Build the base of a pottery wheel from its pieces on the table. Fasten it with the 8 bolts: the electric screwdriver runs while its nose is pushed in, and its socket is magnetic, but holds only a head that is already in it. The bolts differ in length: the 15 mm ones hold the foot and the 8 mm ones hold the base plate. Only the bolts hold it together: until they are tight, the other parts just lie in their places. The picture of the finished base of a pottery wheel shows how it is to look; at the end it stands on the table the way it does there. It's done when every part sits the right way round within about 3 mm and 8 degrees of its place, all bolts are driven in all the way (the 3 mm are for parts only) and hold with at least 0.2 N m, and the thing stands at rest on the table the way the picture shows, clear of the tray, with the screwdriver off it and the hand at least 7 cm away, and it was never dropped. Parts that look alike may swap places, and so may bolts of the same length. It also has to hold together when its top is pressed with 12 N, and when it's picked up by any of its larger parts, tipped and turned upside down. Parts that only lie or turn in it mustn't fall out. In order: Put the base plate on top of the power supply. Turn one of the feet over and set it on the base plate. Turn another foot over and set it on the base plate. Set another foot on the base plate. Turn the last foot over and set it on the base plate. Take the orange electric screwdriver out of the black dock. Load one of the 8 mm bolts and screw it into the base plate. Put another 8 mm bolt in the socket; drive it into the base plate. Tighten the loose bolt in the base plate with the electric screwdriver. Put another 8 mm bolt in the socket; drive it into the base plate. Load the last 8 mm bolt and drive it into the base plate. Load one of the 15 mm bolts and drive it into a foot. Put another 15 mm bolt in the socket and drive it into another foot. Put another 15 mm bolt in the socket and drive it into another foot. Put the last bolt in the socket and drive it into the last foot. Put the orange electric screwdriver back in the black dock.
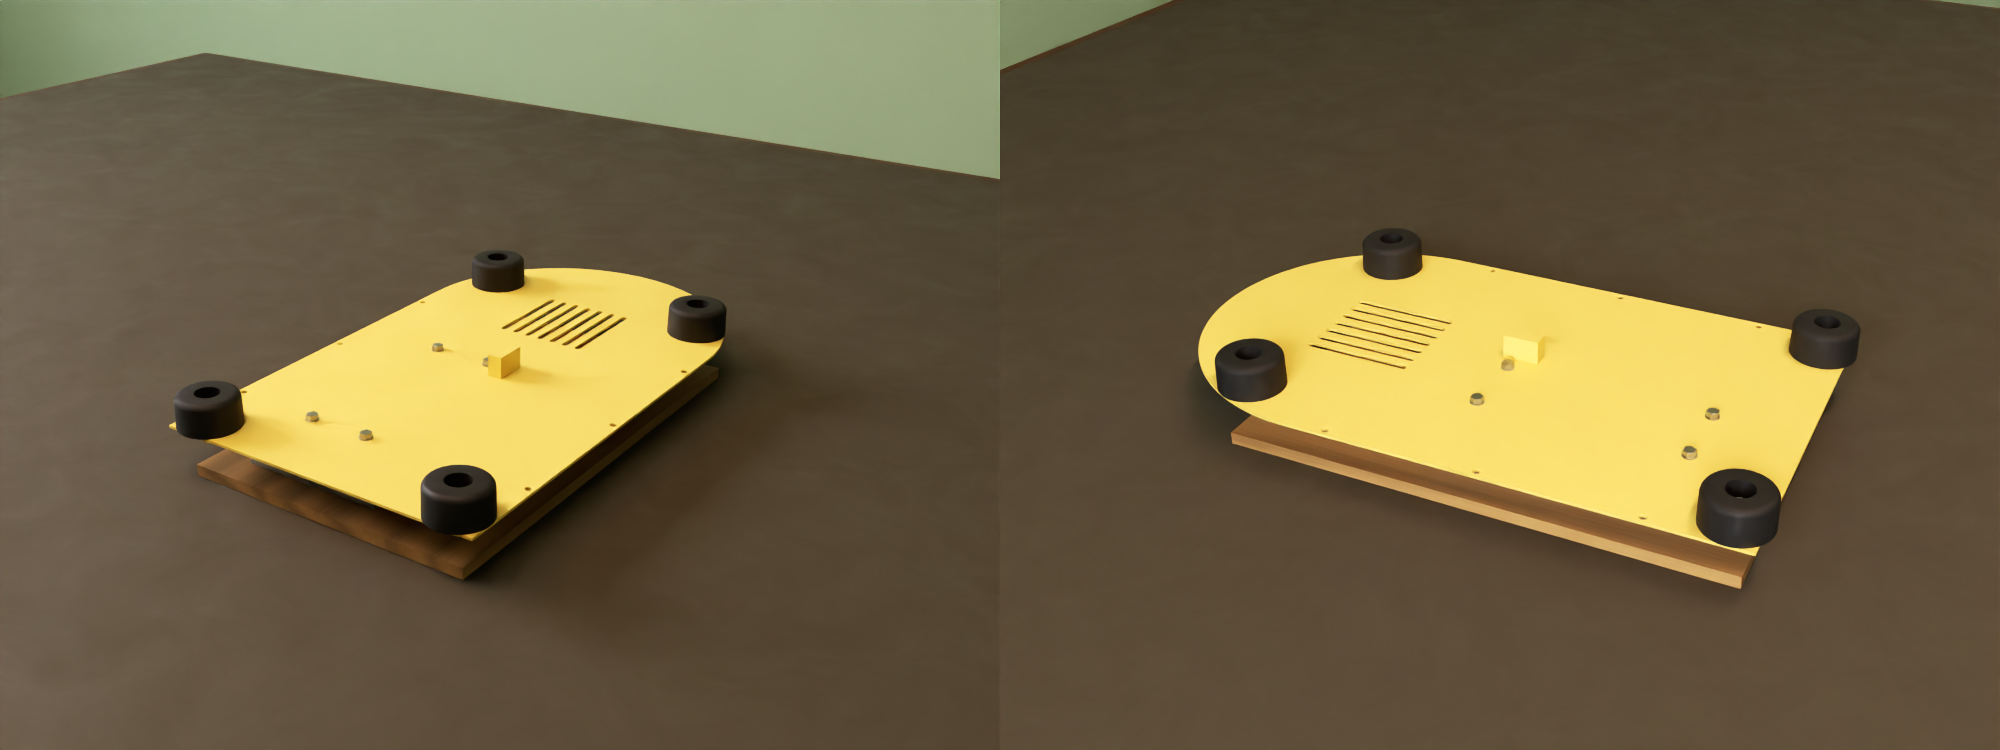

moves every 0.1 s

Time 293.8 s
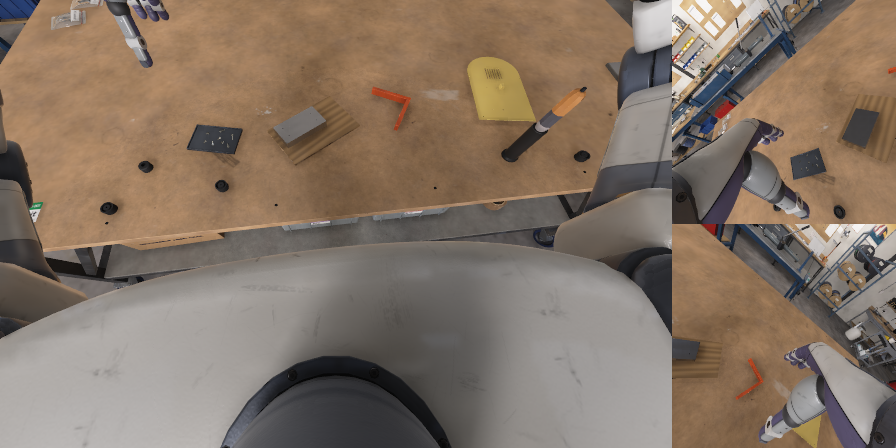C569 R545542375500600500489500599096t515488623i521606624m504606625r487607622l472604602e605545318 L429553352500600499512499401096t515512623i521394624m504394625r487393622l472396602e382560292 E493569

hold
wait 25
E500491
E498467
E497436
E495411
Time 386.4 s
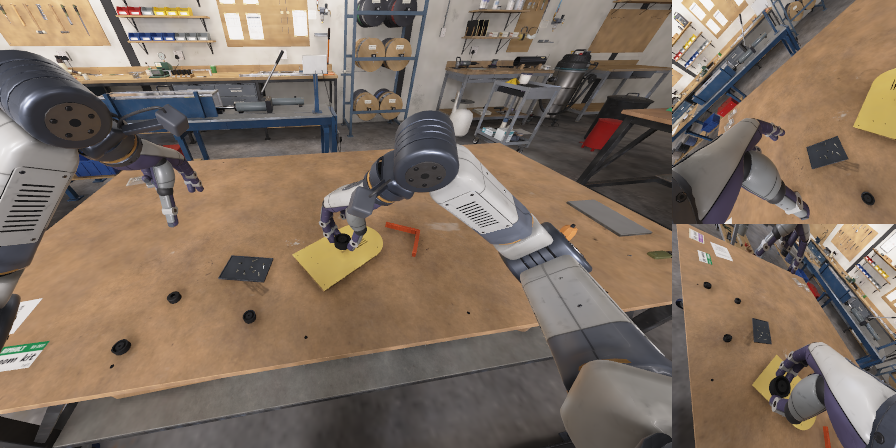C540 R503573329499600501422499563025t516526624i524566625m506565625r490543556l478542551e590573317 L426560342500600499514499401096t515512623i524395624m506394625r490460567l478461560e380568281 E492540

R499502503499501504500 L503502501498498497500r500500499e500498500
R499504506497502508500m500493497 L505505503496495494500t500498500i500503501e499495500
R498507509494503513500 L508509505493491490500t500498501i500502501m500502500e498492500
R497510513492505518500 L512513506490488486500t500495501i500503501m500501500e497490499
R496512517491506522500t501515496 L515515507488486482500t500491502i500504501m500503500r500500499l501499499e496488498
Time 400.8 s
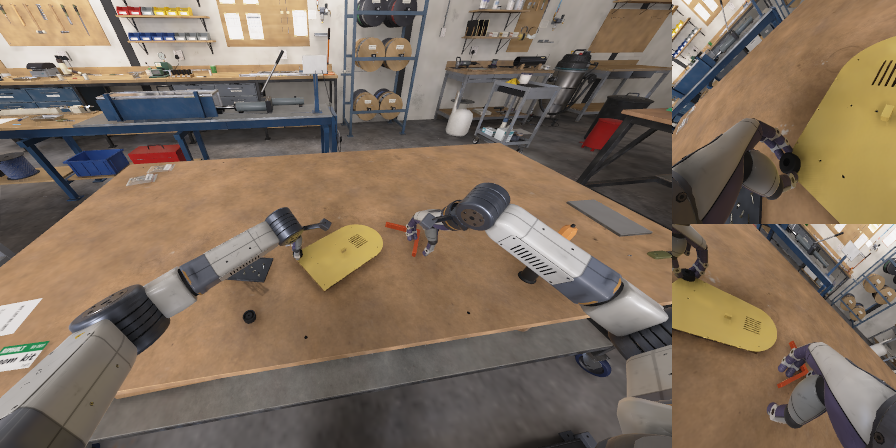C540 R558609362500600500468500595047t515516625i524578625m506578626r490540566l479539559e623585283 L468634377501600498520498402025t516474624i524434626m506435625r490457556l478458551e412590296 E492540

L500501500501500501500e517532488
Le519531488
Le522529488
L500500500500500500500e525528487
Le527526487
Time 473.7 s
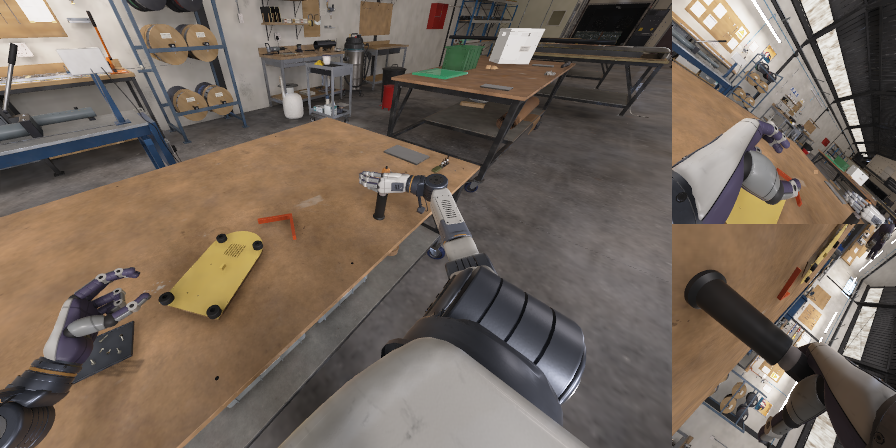C542 R537607439461505592409512461096t516488623i521606624m504606625r487607621l472604602e578606325 L402594312571500571568525432047t515484625i524422626m507422625r490459566l479461559e407622185 E455542

hold
R499500501
hold
hold
hold
Rt500502501i500494502m500499500
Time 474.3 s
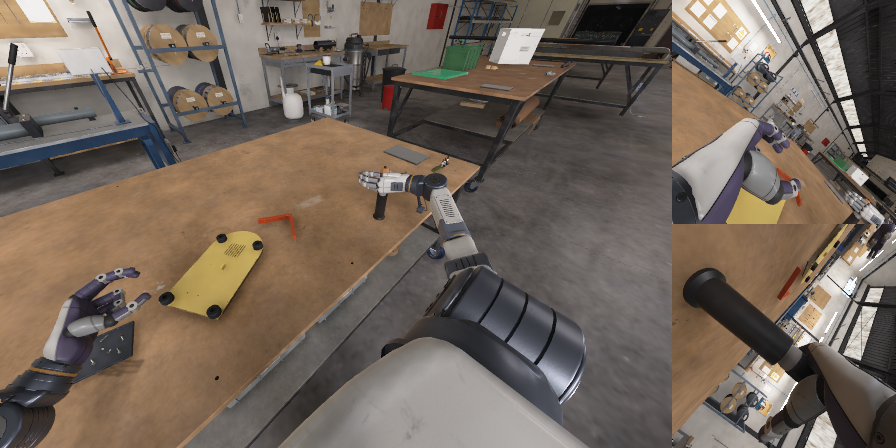C542 R537607439461505592409512461096t516488623i521606624m504606625r487607621l472604602e577606326 L402594312571500571568525432047t515484625i524422626m507422625r490459566l479461559e407622185 E455542

Rt505517504i500467502m500485500r500492501l500499501
Rt513543501i500439482m501448483r501460497l501482507
Rt514565487i499441451m501437457r502432468l505447499
Rt512554480i498472442m501454445r503442441l507434471
Rt507536477i500497461m500485458r502471446l505455447
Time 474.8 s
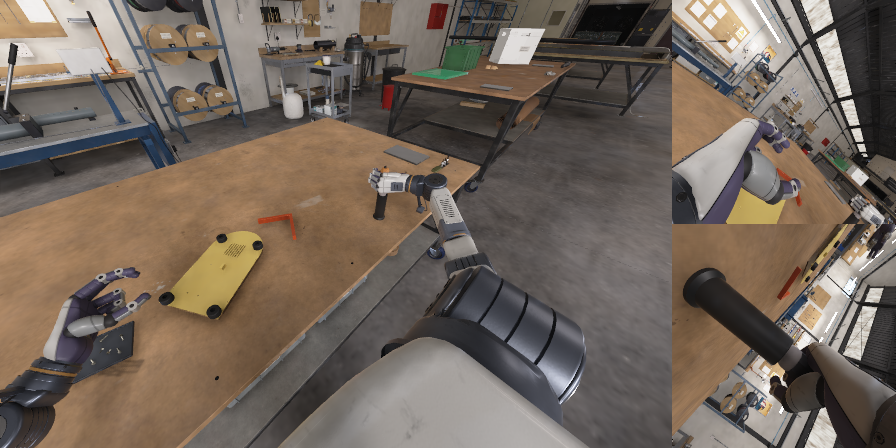C542 R537607439461505592409512461000t532553613i520540575m505540578r490536578l479541590e577606326 L402594312571500571568525432047t515484625i524422626m507422625r490459566l479461559e407622185 E455542

Rt503513489i501502485m500498479r500497468l501484456
Rt502507494i500502490m500500490r500502489
Rt501505494i500503490m500501491r500503490l500503488
Rt498505496i501505491m500502491r500505491l500504488
R500498500t500503498i501505491m500503491r500505490l500505487
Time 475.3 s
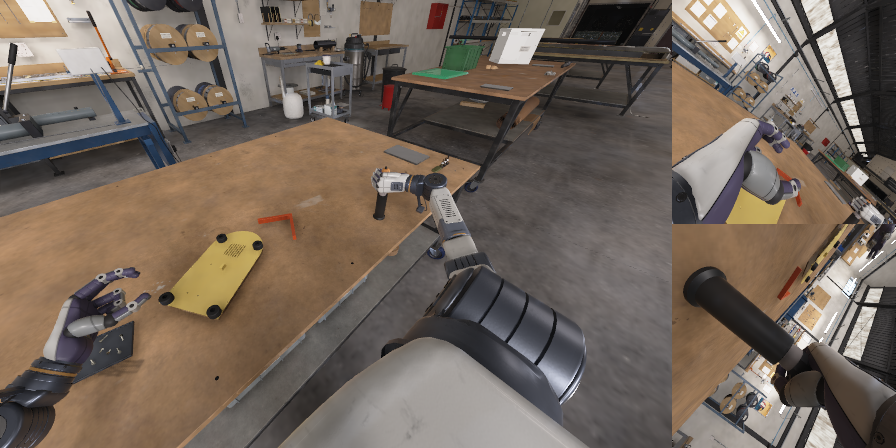C542 R537607440461505592409512460000t533563603i520539570m505538570r490534567l478533566e577606326 L402594312571500571568525432047t515484625i524422626m507422625r490459566l479461559e407622185 E455542

R499495500t500503499i501506490m501504491r500506489l501506487
R499490500t501504498m501504490r500506488l501506485
R499484501t501505497i501507489m501505489r499507488l500507485
R499477501m500505489r499508488
R499472501t500505497i501508488m500506488r499509487l500507484
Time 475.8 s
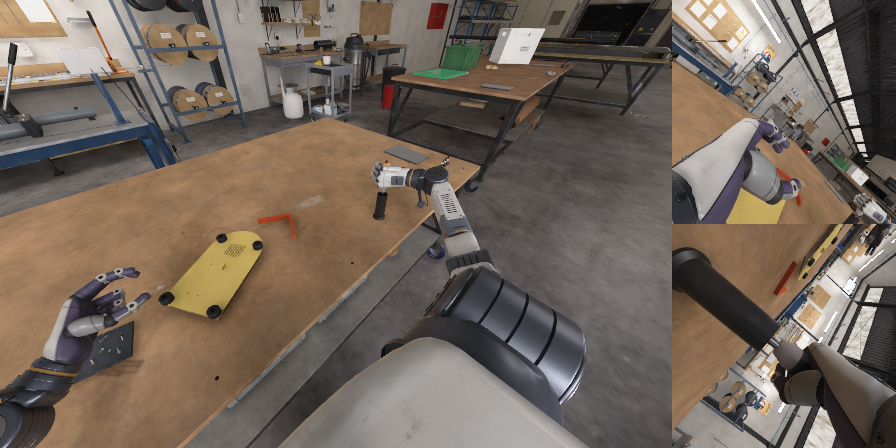C542 R537600440461505592409512461000t535564603i520538569m506537569r491534566l479533565e578604327 L402594312571500571568525432047t515484625i524422626m507422625r490459566l479461559e407622185 E455542

R499466500499500499500e511485504
R500462499t499505497m500507488r499509487l500507484
R500458499r499509486
R500460499i501508488m500508488e510482506
R500461500l500507484
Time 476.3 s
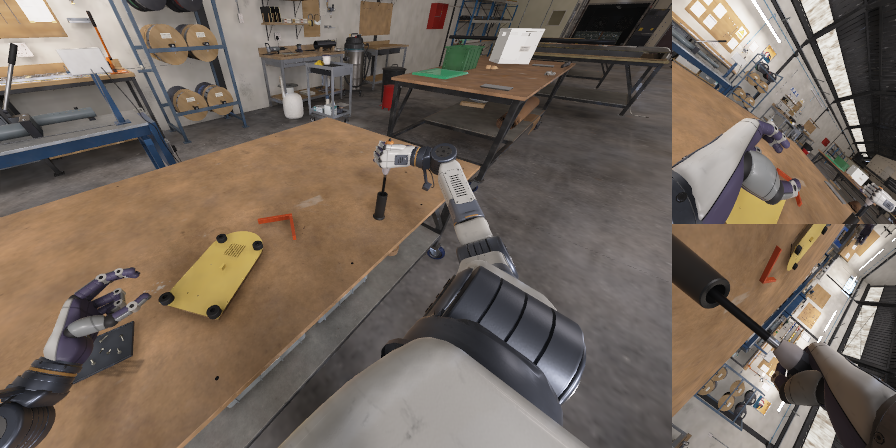C542 R537581440461505592409512461000t535565602i520538569m506537569r491533565l479532564e583597329 L402594312571500571568525432047t515484625i524422626m507422625r490459566l479461559e407622185 E455542

R500466500t499504496m500508487
R500474500l500507483
R499484500
R499492500t499504497i501508488
Rr499510486l501508483
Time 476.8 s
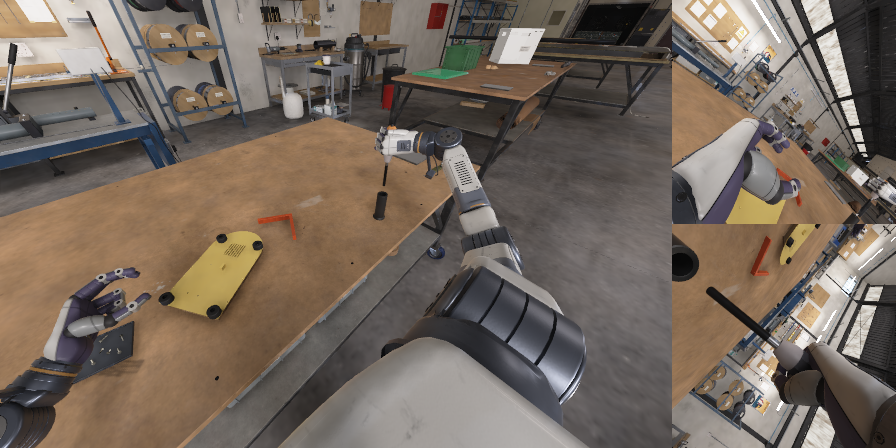C542 R536572440461505592409512461000t535565601i520538568m506537568r491533564l479532563e585591332 L402594312571500571568525432047t515484625i524422626m507422625r490459566l479461559e407622185 E455542

Rt499504498
Rl501508482
hold
hold
Ri501508488
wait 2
Rl501508482
Rt498505498
hold
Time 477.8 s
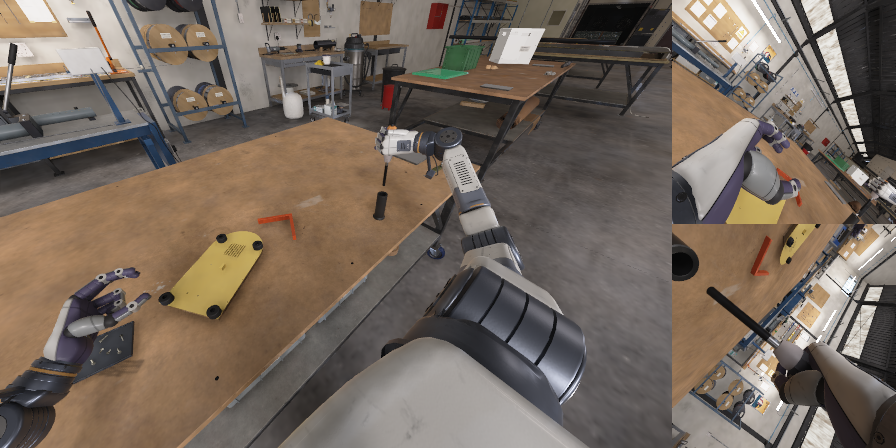C542 R536572440461505592409512461000t534565602i520538568m506537568r491532564l479531562e584591332 L402594312571500571568525432047t515484625i524422626m507422625r490459566l479461559e407622185 E455542

hold
hold
Rt499505496
Ri500508487
Rr500510486
Rt499505496
hold
hold
Rl500508482
Ri501508488
hold
Rr499510487
hold
hold
Rm500509488l500507482
hold
Rl499507482
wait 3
Rm500509489
Rl500508483
hold
hold
Ri501508488
E506500
E526500
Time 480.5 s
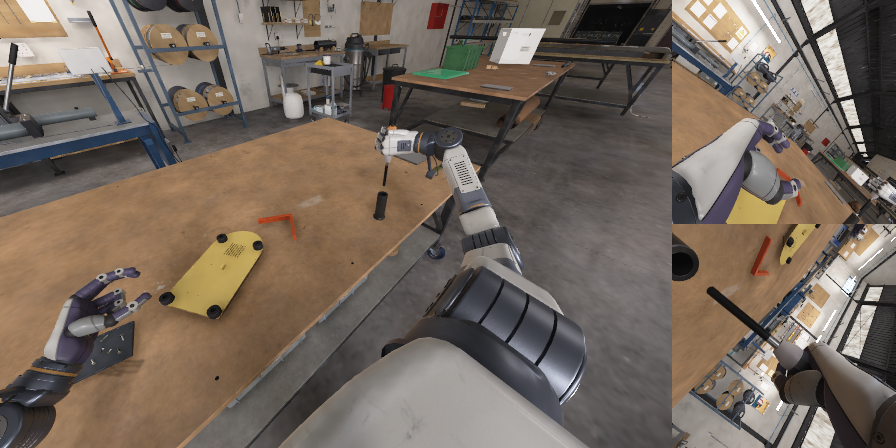C542 R537572440462505592409512461000t534565602i520538568m506537568r491532564l479531562e585591331 L402594312571500570568525431047t515484625i524422626m507422625r490459566l479461559e407622186 E455542

Rm499509489 E558500
Rl500508482 E592500
Rt498505496 E619500
Rr498510487 E634500
E635500
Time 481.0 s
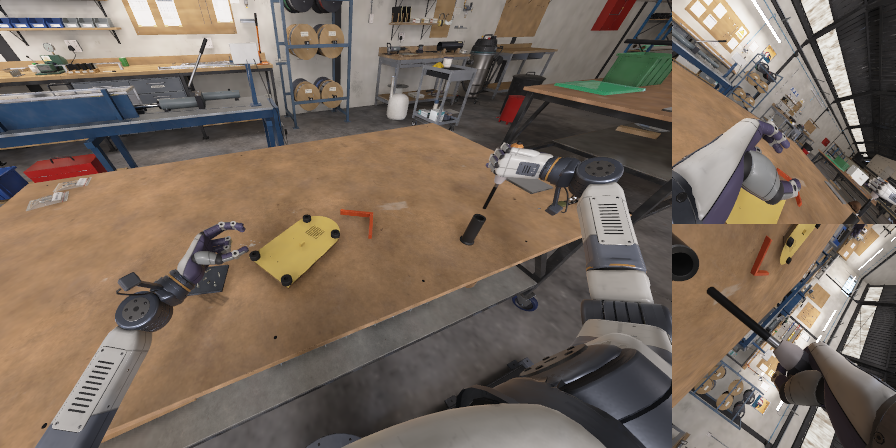C542 R631572399509505599401512508000t534566601i520538568m505537568r491532564l479531562e622591280 L452594348596500529528525408047t515484625i524422626m507422625r490459566l479461559e397622234 E483542

E623500
Rt499505497 E596500
Rm500509489 E561500
Rr499510487
hold
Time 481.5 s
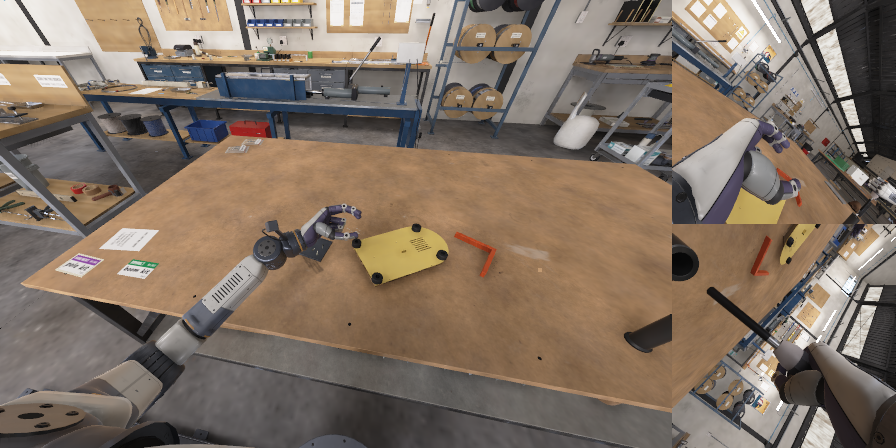C542 R695572317555505584417512554000t534565602i520538568m505537568r490532564l478531562e632591217 L513594357598500481482525405047t515484625i524422626m507422625r490459566l479461559e411622282 E511542

hold
hold
Rr500510488
hold
Rt499505497m501509489
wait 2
Ri502509488
Rt498505497
Rt499504498 Lt500501500i500498500m500501500
Rt499501499m499509489 Lt500507501i498491501m499511495
Rt500501499 Lt500516501i495482501m498526480
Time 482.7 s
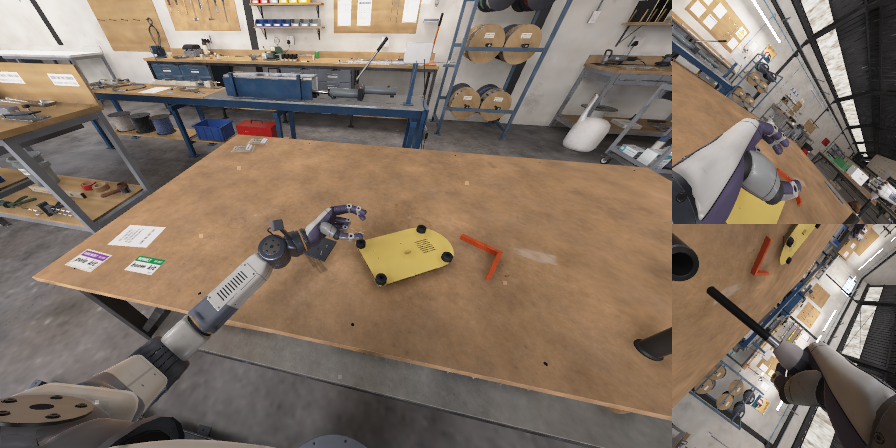C542 R696572315556505583417512555000t535564602i521538568m506537568r491532564l479531562e631591215 L515594357598500480480525405051t515488625i523416626m506429622r490459566l479461559e412622283 E512542

Ri501509488r499510487 Lt500523499i495477499m499531461
Rt499501499 Lt500521497i494483497m501522457
Li496491497
Rt499502499
Lm500500496
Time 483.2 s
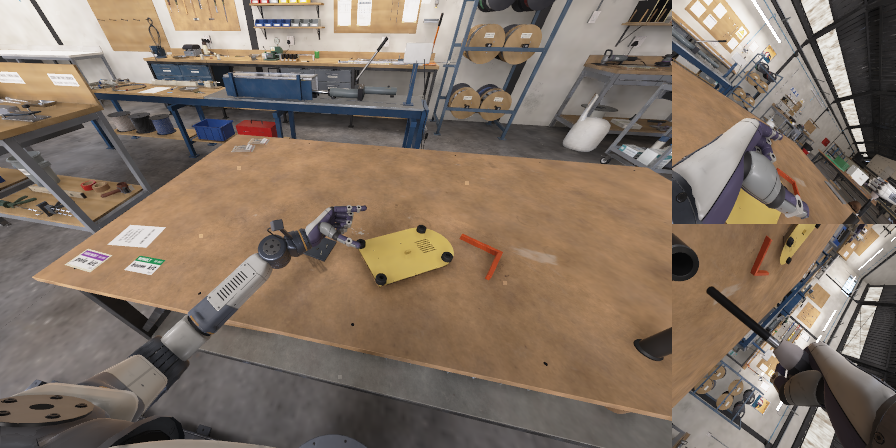C542 R696572315556505583417512555000t535564603i520537568m505537568r491532564l479531562e631591215 L515594357598500480480525405069t515512623i516399625m506456575r490459566l479461559e412622283 E512542

Rt499503499
Ri500509489r498510488 Lt500485501i499509500
Lt500482498i499511500
Rt499504498l500508483 Lt500483495
Lt500487488i500509489
Rt499504497i501509489 Lt501489486i501511483
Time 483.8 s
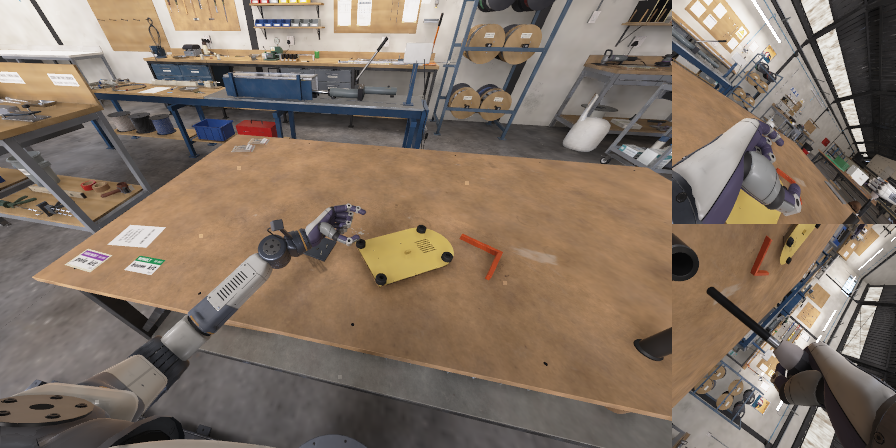C542 R696572315556505583417512555000t535564603i520538568m505537568r490532564l478531562e631591215 L515594357598500480480525405038t515489615i515416620m506456575r490459566l479461559e412622283 E512542

Lt501489489i501510484
Rr499510488 Lt501494493i501504492
Rt499504497 Li500504497
Rm500509488 Lt500497499i500501500
Lt500493499i500505500m500500498r500500499l500499499
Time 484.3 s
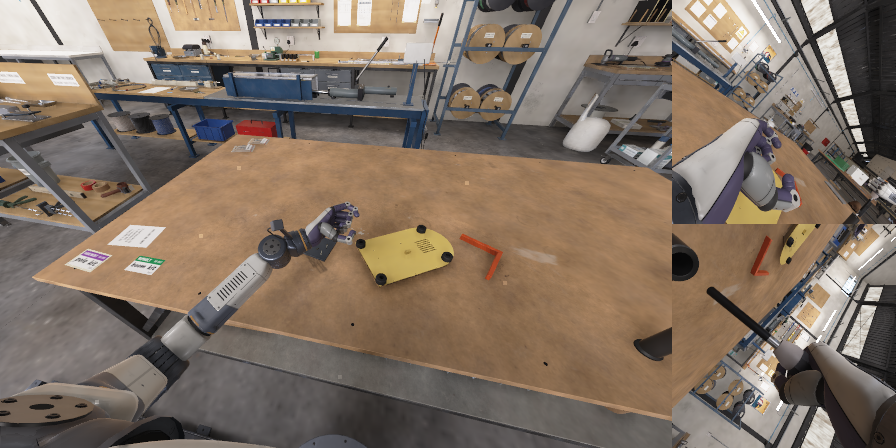C542 R696572315556505583417512555000t535565602i520538568m505537568r490532564l479531562e631591215 L515594357598500480480525405025t516480606i516424608m506456575r490459566l479461559e412622283 E512542

Rr500510488 Lt501489498i502509497m500500497r500500497l501500497
Rt498504497l499508483 Lt501490497i502510496m500500497l501499497
Lt500505501i500498500m500500501r500500502l500500502
Lr500500502l500500502
Rt499505498l500508483 Lr500500502
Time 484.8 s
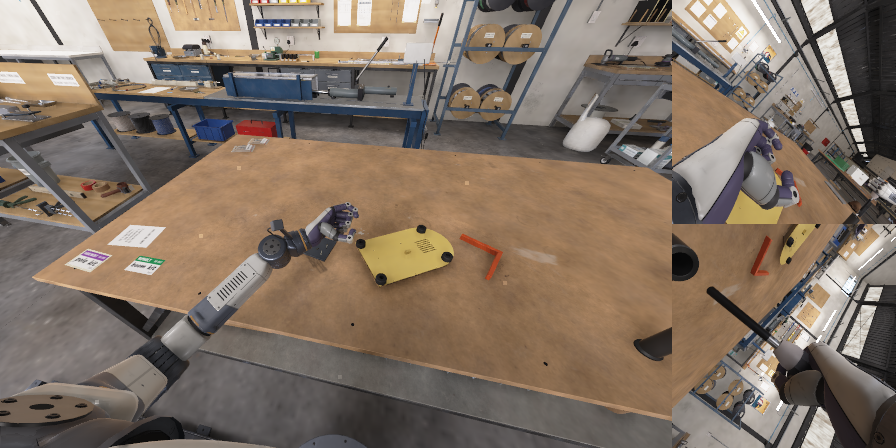C542 R696572315556505583417512555000t534565601i520538568m505536568r491532564l478531562e631591215 L515594357598500480480525405022t517478606i517427607m506456574r490459565l479461559e412622283 E512542

Lr500500501l500500501
hold
hold
R496500501499500501500i502509489m501509489 L498501502500501502500
R491501504499499502500r499510487 L495502505501501505500t500499500i500501500
R481503508498498503500t499505496e498503495 L489503510503501510500t500498500i500502500l500500499
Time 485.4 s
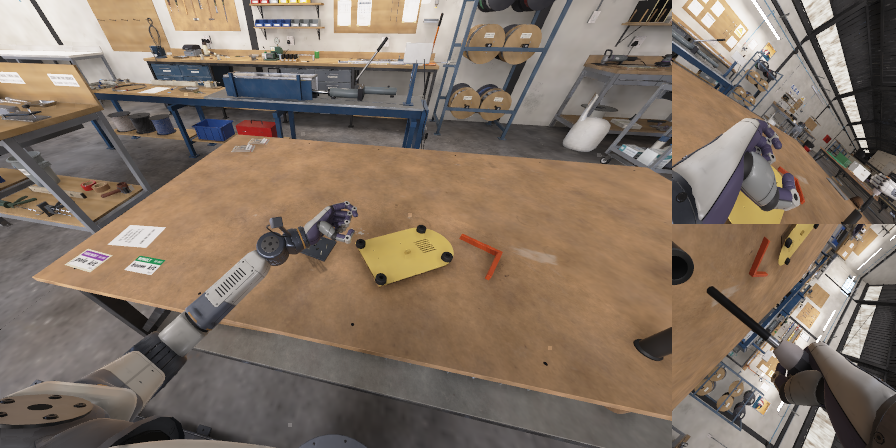C542 R694572316555506583417511554000t535565603i520538568m506537568r491532564l479531562e631592215 L513595358598504479478525406024t517480606i517426607m506456574r490459566l479461560e410620284 E512542

R471504513498497504500t499502498 L483505514505501515500t500495499i500505499m500500498r500500498l500500498
R462506518497496505500t500501499i501509489m500509489e497504494 L478506519507502520500t500491498i501508498m500500497r500500497l501500497e472465524
R457506521497495506500 L475508522508503524500t501488497i502511496m500500497r500500497
R453508523496495506500 L473509525508503527500t501489497i501510496m500500497r500500497l501499497
R453508522496495507500m499509489e499501498 L473510524508502527500i501506498m500500497r500500497
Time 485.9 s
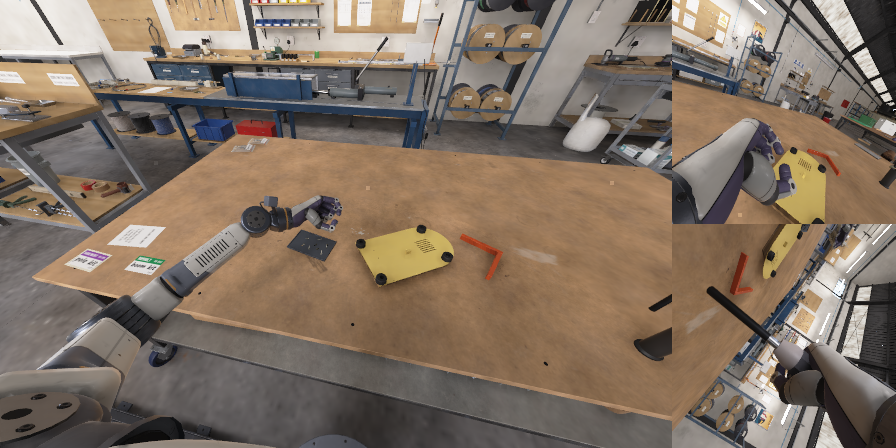C542 R674576326549515586413506548000t535564603i520538568m506537568r491532564l479531562e630594213 L502600368588543478465526410004t517466603i519439603m506456570r490459562l479460556e399604295 E512542

R452508523496495507500t499502499 L473510524509502528500t500506502i499494504m500501500r500500499l500500499
R453507522496494507500 L473509523508503528500t500507503i499494504m500500505r500500504l500501504
R452507523496494506500r498510488e502497504 L474509524508503528500
R453508522496494506500t498503498 L475510524508503527500t500501501i500501501
R453508522496495506500 L476510524509503527500t500499500i500502500r500500501
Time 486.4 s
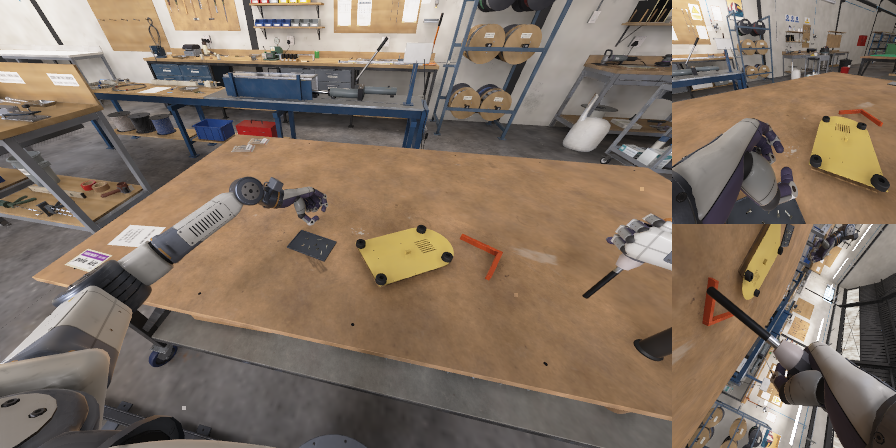C542 R650580337539525589408499540000t535564602i520538568m505536568r490532564l478531562e630594214 L488607380557580483450518415011t517472606i518434608m506456574r490459566l479461559e396590305 E512542

R452508522496495507500e503496510 L475510524509503528500t501494498i501506498m500500498r500500498l500499498
R452508522497495507500 L476510524509502528500t501489496i502511495m500500497r500500497l500500497
R452510522497494506500t499504498 L476511523509502527500t501487495i502512494m500500497
R452510523496494506500e501501519 L478514521508503525500t501489496i502510496m500500497r500500497l501500498
R452509523496495506500i500509489r499510488 L480519519507503523500i501506499m500500497r500500497l501499498
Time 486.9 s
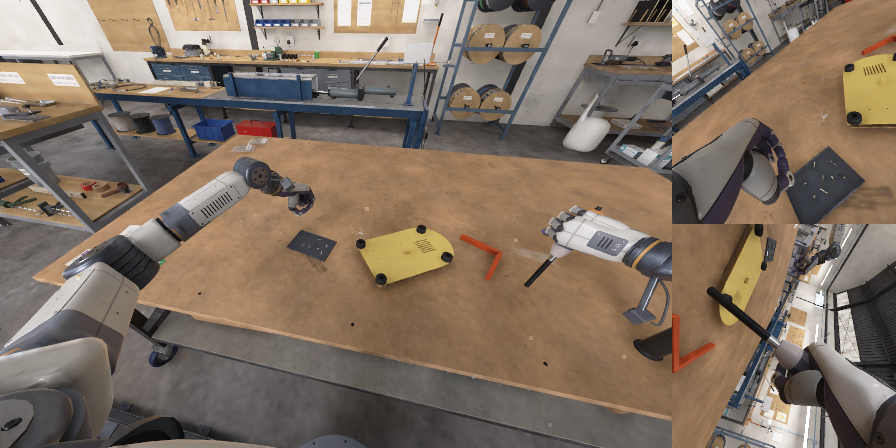C542 R625586349528533590406492532000t535564602i520538568m505536568r490532564l478531562e631593221 L475614392516599494440505420000t519459602i520446602m506456570r490459562l479461556e400581312 E512542

R453508522496495506500t499503498 L484523515505502517500t499508505i498493506m500501500r500500499l501500500
R452508522496495507500t499502498 L489524510504501512500t499508504i498493505m500500505r500500502l500500504
R452508521496495507500 L494522505503500507500m500500502
R453509520497495506500 L498518501m500500502r500500502
R452509520497494506500r500510488 L500511500m500500502r500500502l500500501
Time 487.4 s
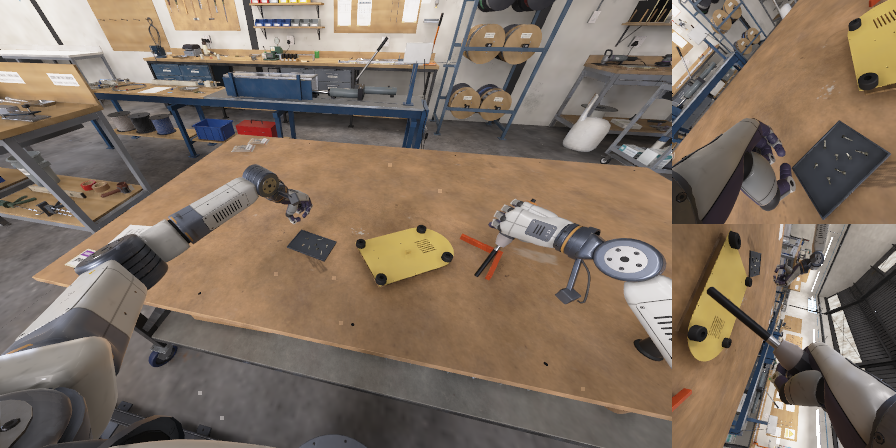C542 R601590360517541590405483525000t534564602i520538568m505537568r490532564l478531562e627598234 L470624396500600499439499421003t518466606i518440608m506457572r490460564l479461559e403582314 E512542

R452509521496495506500t499503499i501509490 L500505500r500500502
R451510522496495506500 Lr500500502
R451510521496495506500m500509489
R451510521497495506500
R452509521497495506500t499504498
